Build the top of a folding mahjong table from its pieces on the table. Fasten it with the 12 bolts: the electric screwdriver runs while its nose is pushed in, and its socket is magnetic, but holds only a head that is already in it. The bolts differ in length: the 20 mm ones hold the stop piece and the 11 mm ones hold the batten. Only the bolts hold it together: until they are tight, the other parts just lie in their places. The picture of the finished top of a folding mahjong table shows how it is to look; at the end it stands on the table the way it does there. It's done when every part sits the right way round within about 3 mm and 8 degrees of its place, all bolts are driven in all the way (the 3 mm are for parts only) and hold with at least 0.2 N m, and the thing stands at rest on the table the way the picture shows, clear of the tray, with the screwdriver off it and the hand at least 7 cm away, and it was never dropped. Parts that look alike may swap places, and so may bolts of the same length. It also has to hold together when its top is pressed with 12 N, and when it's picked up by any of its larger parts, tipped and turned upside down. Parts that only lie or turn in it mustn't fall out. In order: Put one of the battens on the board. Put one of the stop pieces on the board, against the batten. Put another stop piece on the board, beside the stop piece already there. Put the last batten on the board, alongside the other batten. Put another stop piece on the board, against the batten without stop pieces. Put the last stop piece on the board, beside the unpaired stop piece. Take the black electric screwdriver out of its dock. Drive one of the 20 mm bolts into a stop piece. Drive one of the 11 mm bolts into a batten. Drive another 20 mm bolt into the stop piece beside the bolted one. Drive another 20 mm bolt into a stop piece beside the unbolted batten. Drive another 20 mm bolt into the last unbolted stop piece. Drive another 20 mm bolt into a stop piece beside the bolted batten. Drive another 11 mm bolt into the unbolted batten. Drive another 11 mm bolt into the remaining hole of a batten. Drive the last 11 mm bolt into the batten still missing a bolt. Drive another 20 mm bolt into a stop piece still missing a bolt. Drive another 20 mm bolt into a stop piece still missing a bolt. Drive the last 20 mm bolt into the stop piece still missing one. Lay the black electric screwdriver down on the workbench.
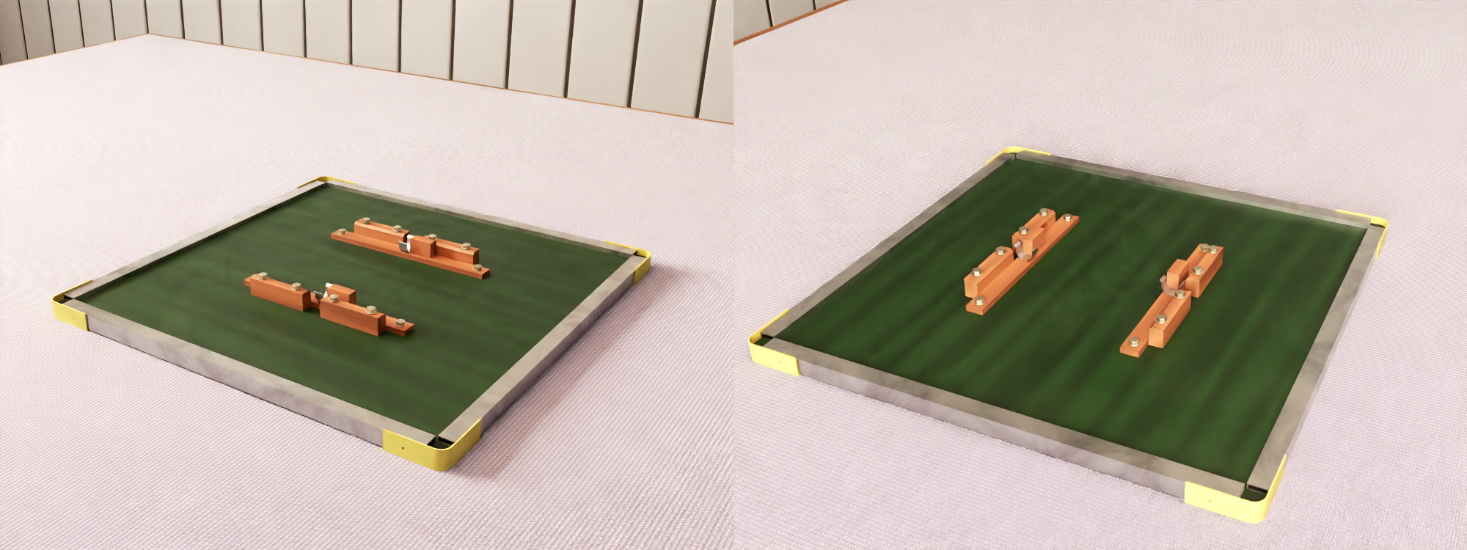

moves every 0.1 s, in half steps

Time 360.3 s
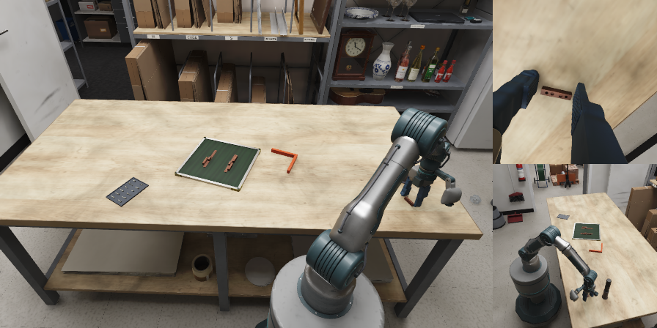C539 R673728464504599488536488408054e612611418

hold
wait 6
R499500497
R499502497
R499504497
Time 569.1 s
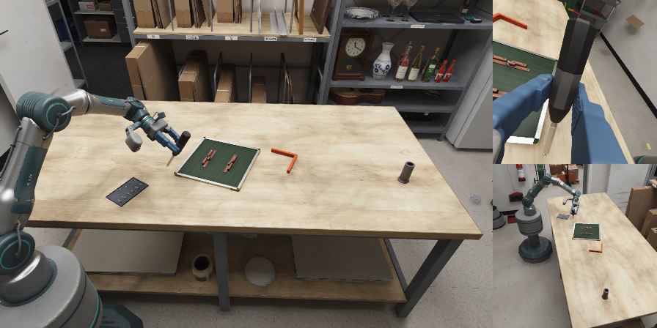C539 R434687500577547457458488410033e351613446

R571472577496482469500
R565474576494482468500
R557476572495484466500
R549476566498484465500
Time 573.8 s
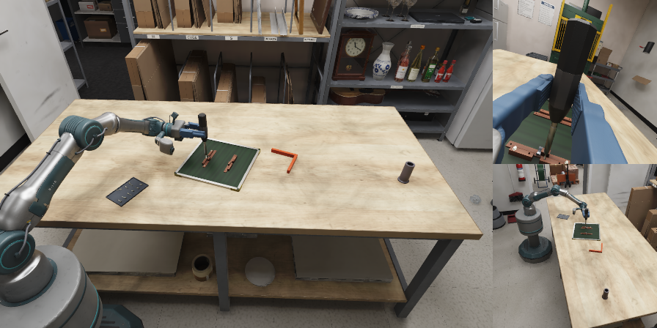C539 R455688530597498478478499403033e360645465

hold
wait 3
R499498497
R499500497
hold
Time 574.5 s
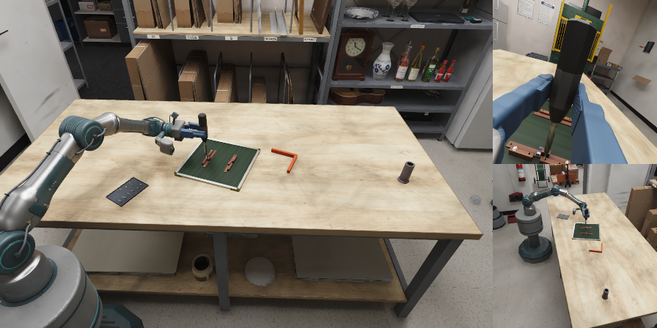C539 R455688530597498478478500403033e360645466

hold
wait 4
R499492497
R499486497
hold
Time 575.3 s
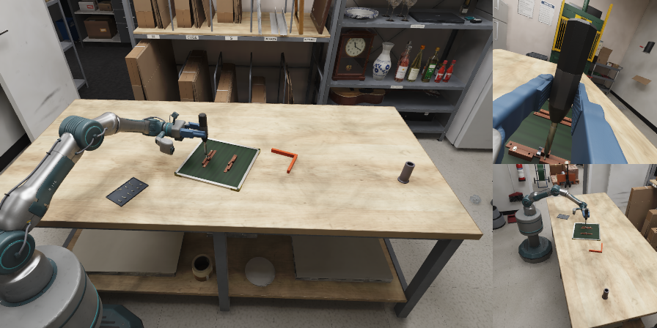C539 R456688530597498478478499403033e360645465

hold
hold
hold
hold
hold
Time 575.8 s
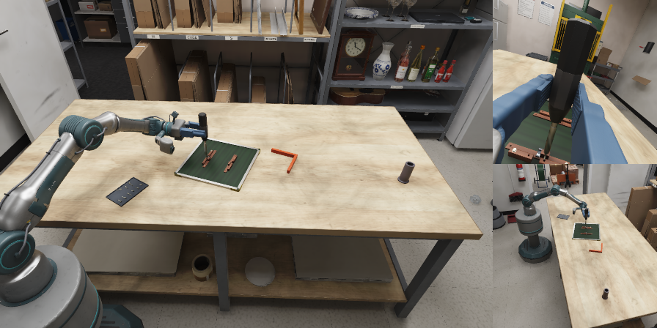C539 R455687530597498478478499403033e360645465

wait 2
R496498498
R496500498
R496502498
R497502496
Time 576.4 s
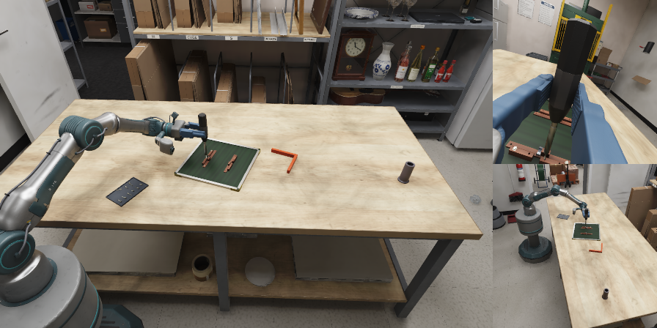C539 R455688530597498478478499403033e360645465

R497500496
hold
hold
hold
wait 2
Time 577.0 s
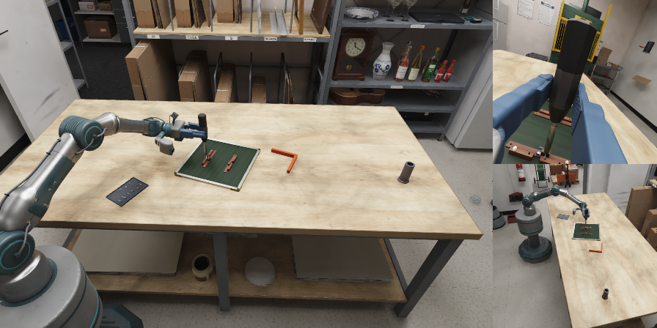C539 R455688530597498478478500403033e360645466

R499492497
R499486497
hold
hold
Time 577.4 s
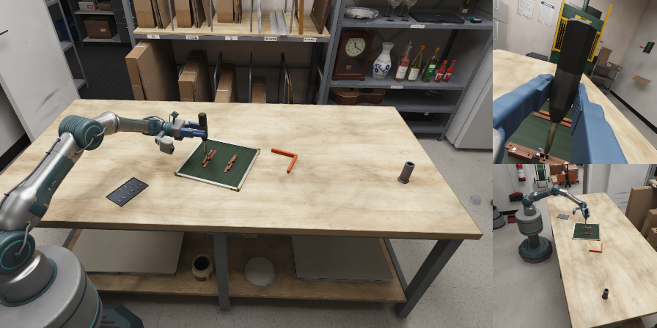C539 R455687530597498478478499403033e360644465

hold
R497494496
hold
hold
hold
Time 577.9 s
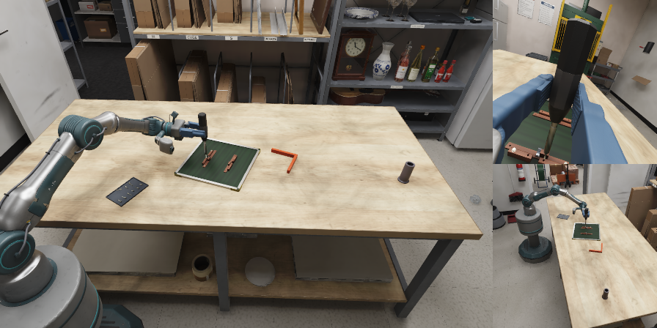C539 R455687529597498478478499403033e360644465

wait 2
R498496499
R498500499
R498502499
R498502499
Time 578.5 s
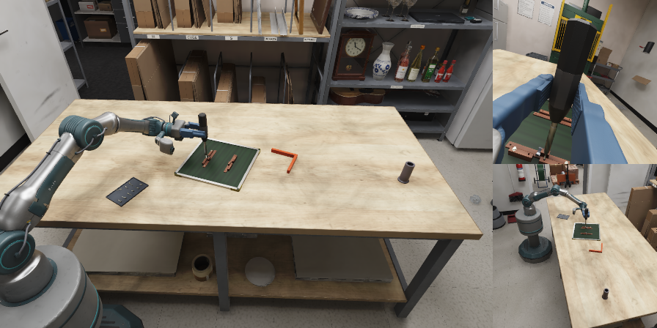C539 R455688530597498478478499403033e360645465

R498500499
hold
hold
hold
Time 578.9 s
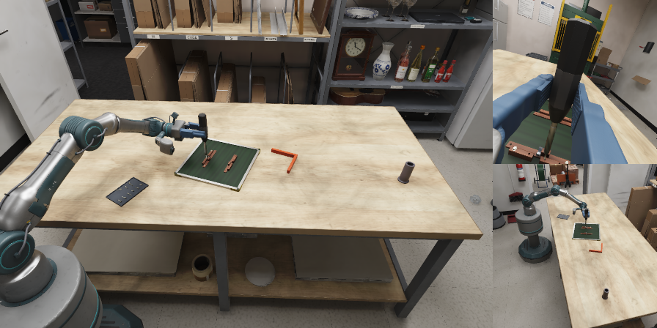C539 R455688530597498478478499403033e360645466

hold
hold
R497494496
R498490495
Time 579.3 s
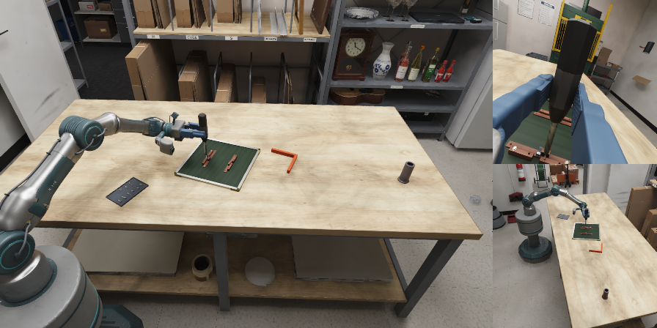C539 R455688530597498478478499403033e360645466

R498482495
R497476496
R496480498
hold
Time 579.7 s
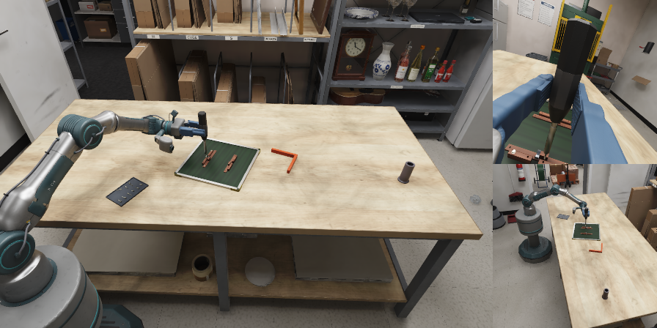C539 R455685530597498478478499403033e360643465

hold
R499494497
hold
hold
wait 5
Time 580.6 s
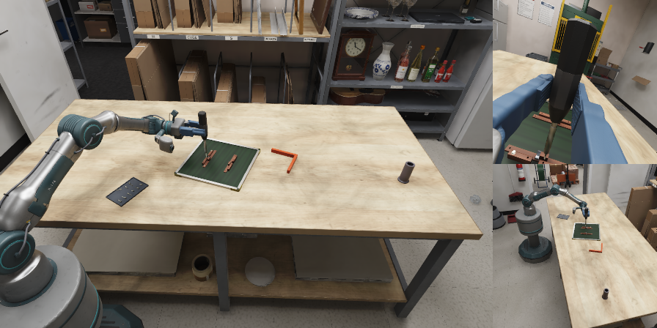C539 R455685530597498478478499403033e360643465

hold
hold
hold
hold
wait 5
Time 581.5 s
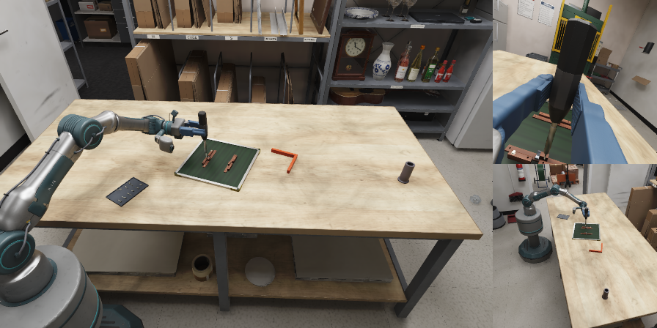C539 R455685530597498478478499403033e360643465

hold
hold
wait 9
R496498498
R496502498
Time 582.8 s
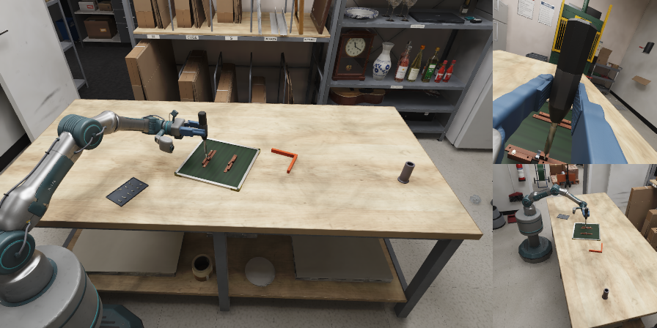C539 R455686530597498478478499403033e360643465

R496504498
R497504496
R496504498
R496506498
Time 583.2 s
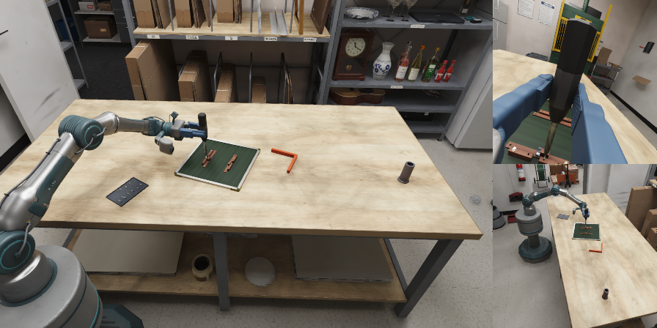C539 R455688530597498478478499403033e360644465

hold
R499498497
hold
hold
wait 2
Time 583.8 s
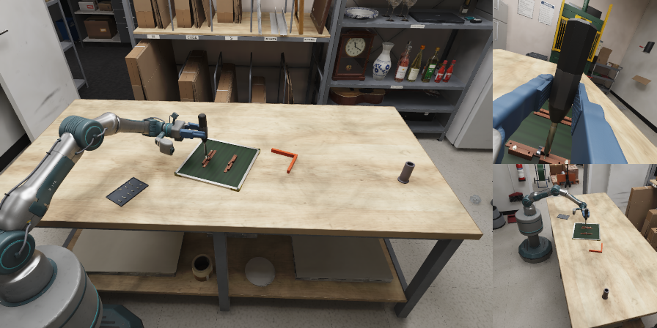C539 R455688530597498478478499403033e360645465

R497498496
R497500496
R497504496
R499504497
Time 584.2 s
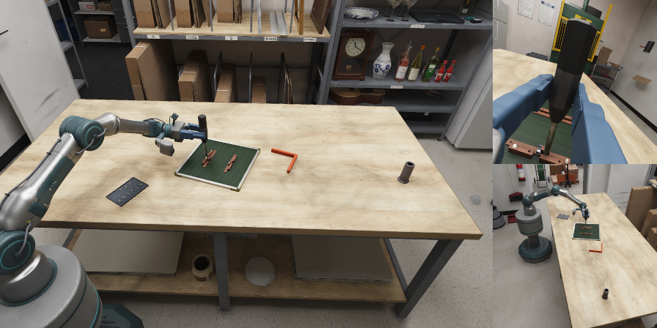C539 R455690529597498478478500403033e360645466

R499504497
R499504497
R497502496
R497500496
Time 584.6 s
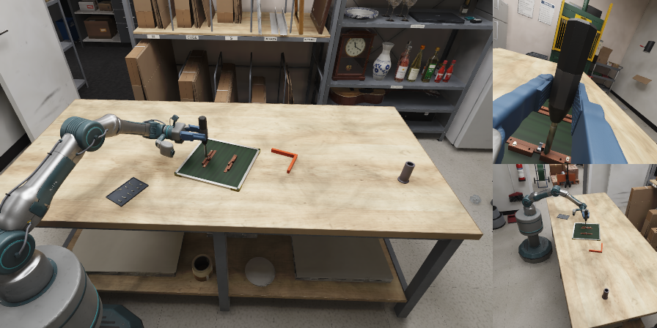C539 R455691529597498478478500403033e360646466

R497500496
R497504496
R497506496
R497508496
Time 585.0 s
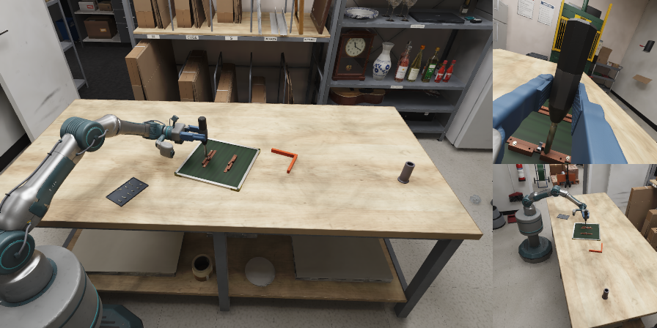C539 R455692529597498478478500403033e360647466

hold
R498506499
hold
hold
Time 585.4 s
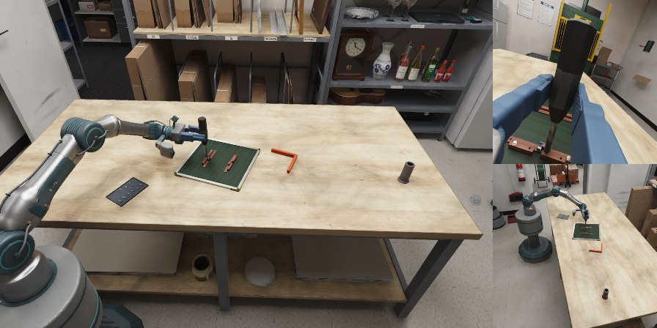C539 R455692529597498478478500403033e360647466

R499504497
hold
hold
R497504496
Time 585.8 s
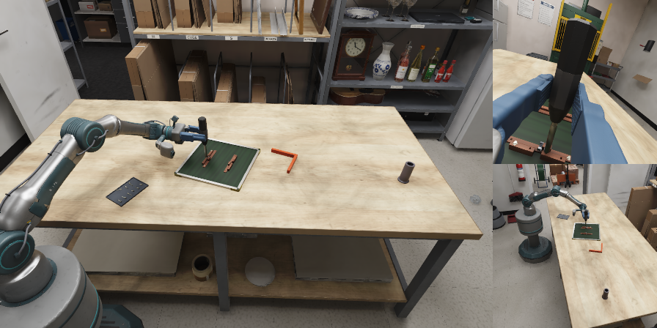C539 R455692529597498478478501403033e360647466

R496506498
hold
hold
hold
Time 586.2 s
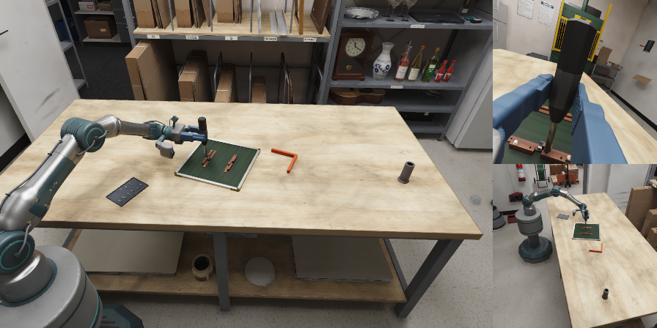C539 R455692529597498478478500403033e360647466

hold
hold
hold
hold
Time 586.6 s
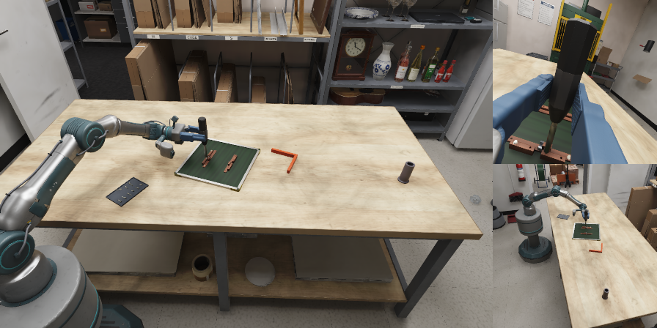C539 R455692529597498478478500403033e360647466

hold
R500504496
hold
hold
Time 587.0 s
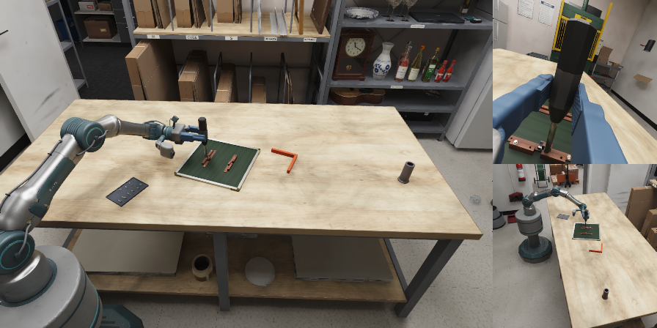C539 R455692529597498478478501402033e360647466

R498504495
hold
R496502495
hold
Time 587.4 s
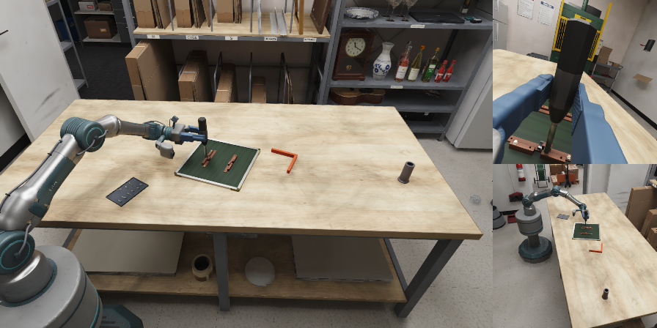C539 R455692529597498478478501403033e360647466

R496504498
hold
R498504499
hold
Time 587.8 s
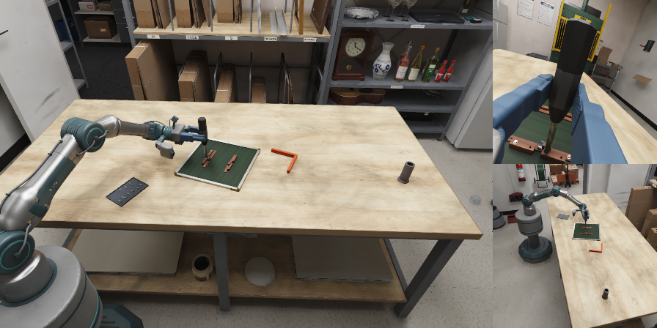C539 R455692529597498478478500403033e360647466

R499504497
hold
hold
R500502496
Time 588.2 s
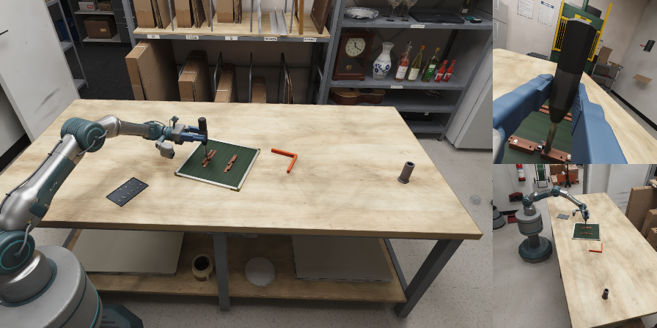C539 R455693529597498478478500403033e360647466

hold
hold
hold
hold
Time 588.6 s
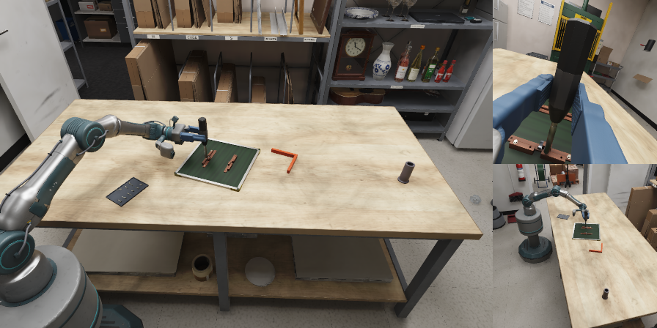C539 R455693529597498478478501402033e360647466

hold
R499504497
R497508496
R497512496
hold
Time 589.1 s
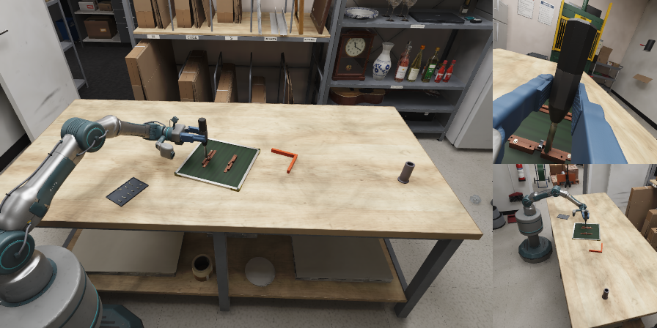C539 R455693529597498478478501402033e360648467

hold
R499508497
hold
R499508497
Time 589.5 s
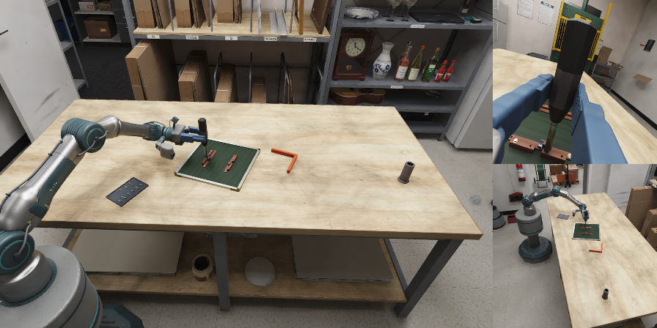C539 R455693529597498478478501403033e360648467

hold
hold
hold
R497508496
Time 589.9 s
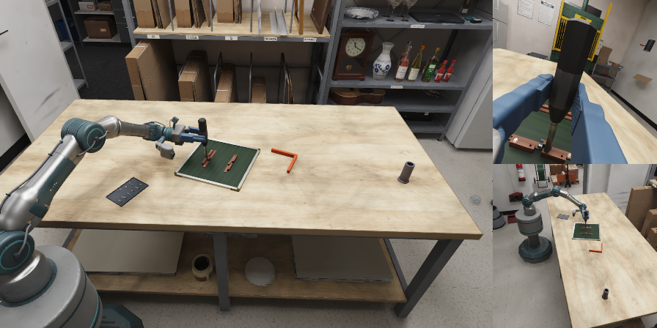C539 R455693529597498478478501403033e360648467

hold
hold
R499508497
hold
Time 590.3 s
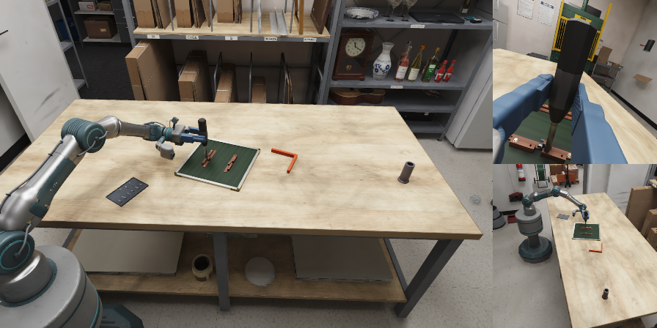C539 R455694529597498478478501403033e360648467

hold
hold
hold
R499508497
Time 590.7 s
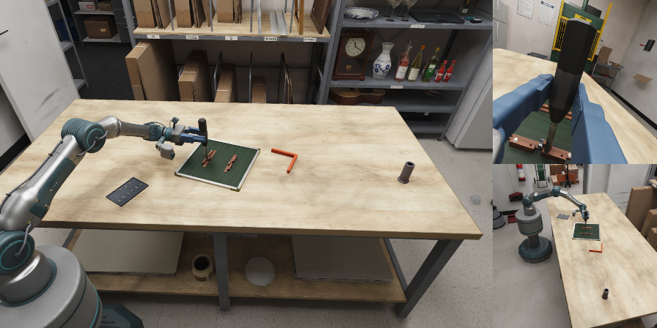C539 R455694529597498478478501403033e360648467

hold
hold
hold
hold
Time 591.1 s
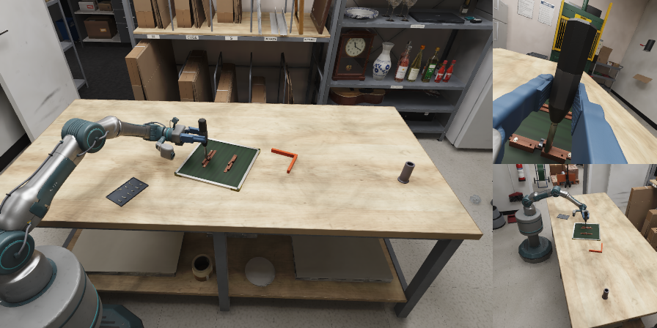C539 R455694529597498478478501403033e360648467

hold
hold
hold
hold
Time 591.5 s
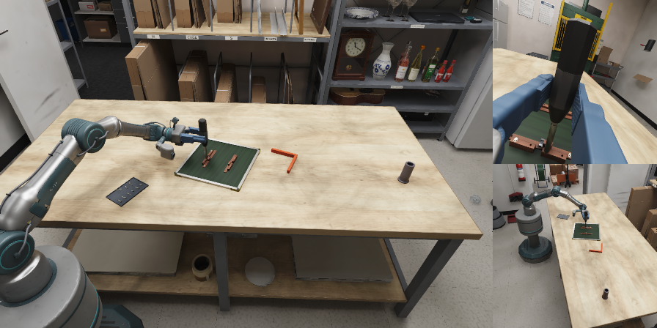C539 R455694529597498478478501402033e360648467

hold
R500500496499500502500
R504492493503500504500
R512494481512500511500
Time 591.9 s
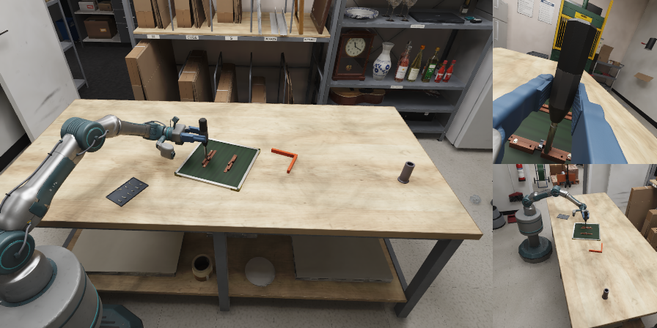C539 R455693529598499478478501402033e361647466

R521504468524500519500
R525508461531500523500
R525512461529502522500
R524514463528502524500
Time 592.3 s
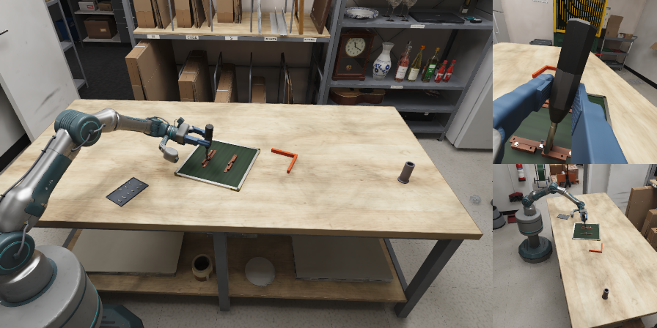C539 R461696522596522481477520405033e362636460

R523516464528502524500
R519512467524502519500
R515506474518502514500
R514498478514500512500
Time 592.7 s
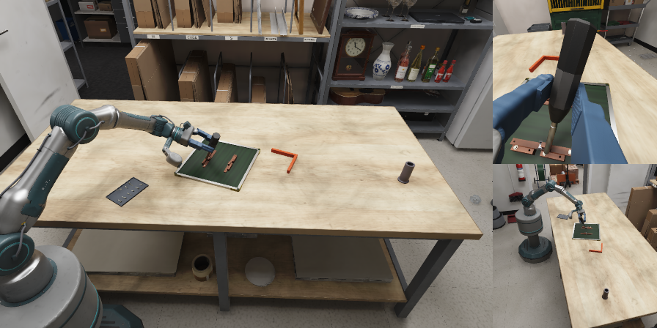C539 R465699517592537485473531409033e365628453

R514488478513500509500
R515480476511500505500
R514476478509500505500
R507482486
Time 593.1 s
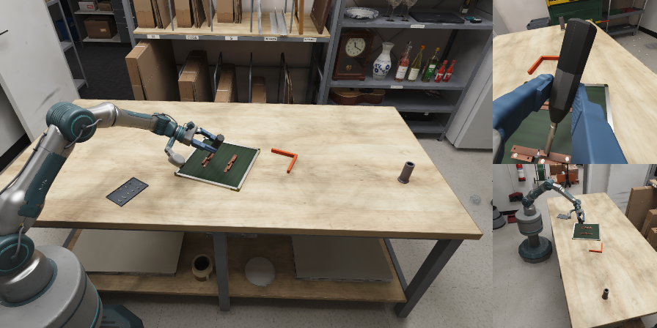C539 R469696512589543489471537412033e366623448

hold
hold
hold
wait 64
R497492496502500501500
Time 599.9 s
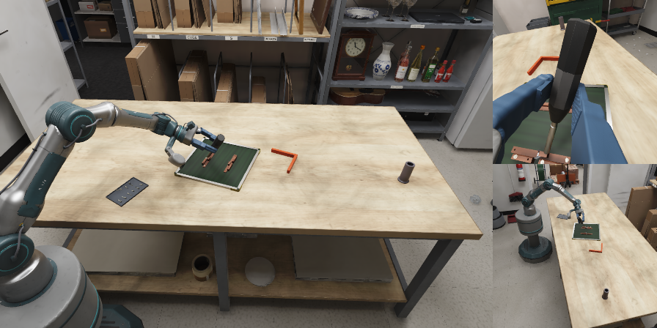C539 R469696512589543489471537412033e367623447

R493484492
R486478484500500504500
R472484468499498515500
R458496451499496524500
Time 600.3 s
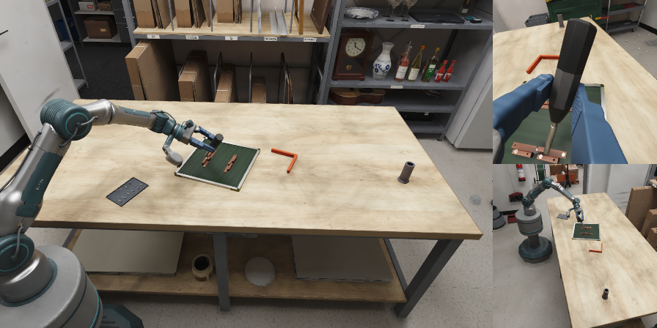C539 R466694508587548489469535412033e365618444

R442508434500494527500
R428516425500496527500
R423520422501498525500
R422522424499498524500
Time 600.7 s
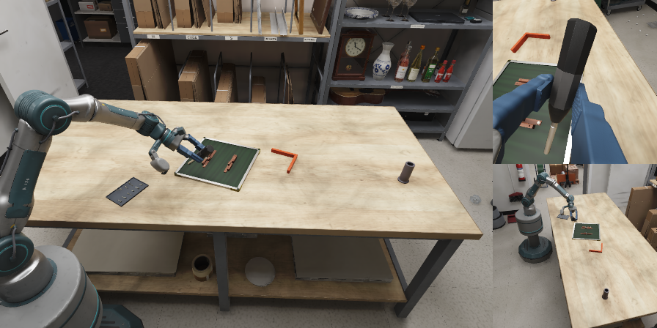C539 R453698494577563492467529410033e359605431

R422522424500498522500
R421520426501500521500
R424520425499500520500
R424522425499500520500
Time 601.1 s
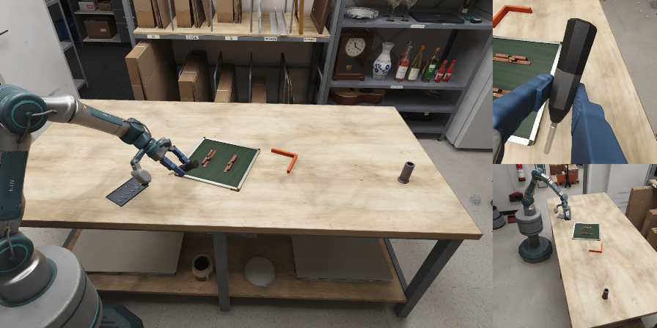C539 R437703479567574493464524410033e352597420

R424524425501500521500
R421524426500500522500
R423526427499500524500
R426530430501500525500
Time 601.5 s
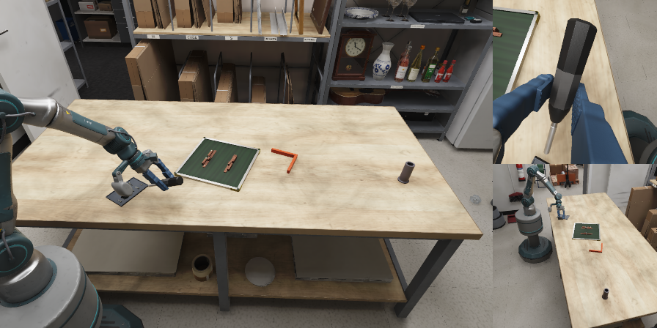C539 R421709463555584493461518410033e345591409

R435528438501502525500
R446524448500502522500
R457520465501500516500
R466518478502500510500
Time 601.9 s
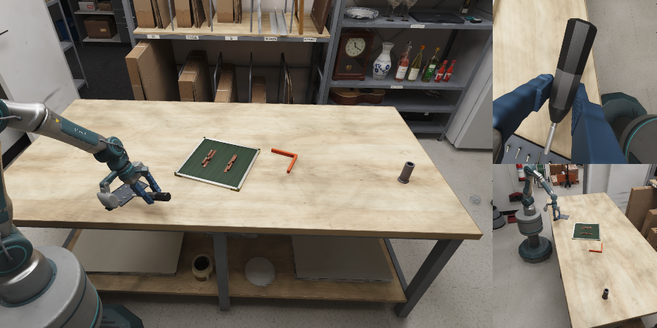C539 R409715452541591494459512410033e343588403

R476514490
R484510496
hold
R496498498
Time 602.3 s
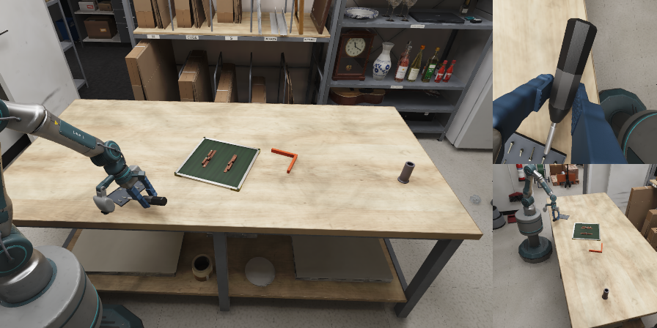C539 R406718451539592494458512410033e342589403

hold
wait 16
R496496498
R493498501
R488500505
